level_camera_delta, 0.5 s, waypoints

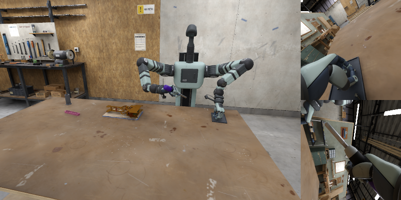R 168 332 975, 38 43 -82, 68 -73 -6, 0, tips 29 54 86, 17 30 59, 5 29 59, -8 26 55. L 459 523 1043, -25 96 -8, -11 5 99, 0, tips 15 -33 90, 16 -43 92, 6 -37 55, -9 -35 49. Base. Camera 526, 0 34 94, 100 0 0

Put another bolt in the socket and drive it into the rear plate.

R500499500500500500500t499501499i502508488m500508488r500509488 L500498501500500500501t502488493i502512492m500500499r500499499 B500500500
